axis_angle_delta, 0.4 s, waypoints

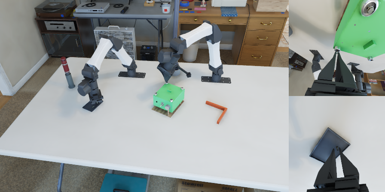R 402 -454 23, 0 1 -100, -47 88 0, 14. L 279 -19 129, -13 -45 -88, 96 -26 -1, 6. Camera 1448 96 979, -75 -17 -64, -18 98 -5

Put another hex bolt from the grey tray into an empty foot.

right position: 0.0 0.0 -0.7; rotation: -0.01 -0.01 1.00 2.5
left position: 0.0 0.0 -0.1; gripper: 0.4
